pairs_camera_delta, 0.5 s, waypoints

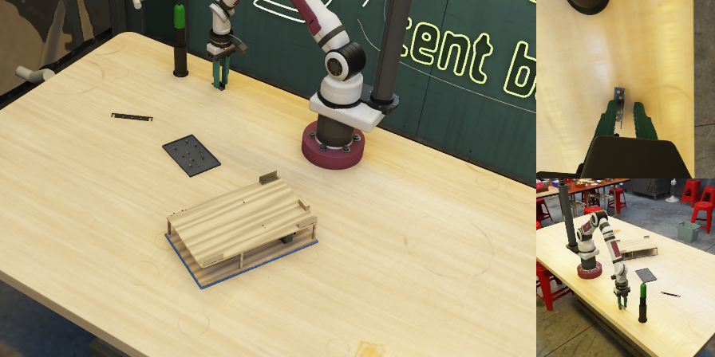R -143 -291 2266, -5 75 66, 72 -43 54, 21. Camera 1301, 5 -75 -66

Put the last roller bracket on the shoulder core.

position x=+0 y=-1 z=+0 grip=-21
